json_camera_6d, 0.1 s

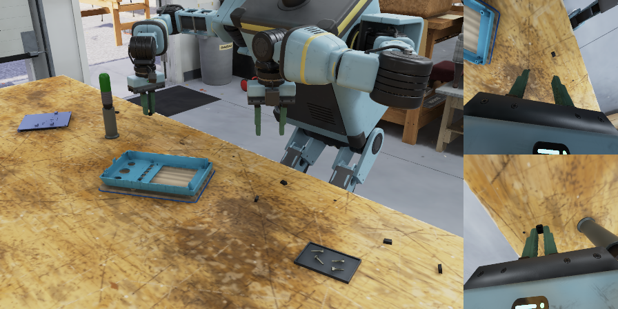R -275 -146 1502, 0 90 44, -79 27 -55, 12. L 94 -61 1121, 1 90 43, 100 -1 0, 47. Base. Camera 597, -1 -90 -44
{"right": {"position": [-0.275, -0.146, 1.502], "rotation": [0.611, 0.344, -0.713, -0.792, 0.271, -0.548], "gripper": 0.012}, "left": {"position": [0.094, -0.061, 1.121], "rotation": [-0.008, -0.428, 0.904, 1.000, -0.013, 0.002], "gripper": 0.047}, "base": [0.000, 0.000, 0.000]}

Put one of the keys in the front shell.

{"right": {"position": [-0.247, -0.137, 1.464], "rotation": [0.845, 0.230, -0.483, -0.535, 0.370, -0.759], "gripper": 0.000}, "left": {"position": [0.115, -0.025, 1.148], "rotation": [-0.291, -0.415, 0.862, 0.957, -0.138, 0.257], "gripper": 0.035}, "base": [0.000, 0.000, 0.000]}
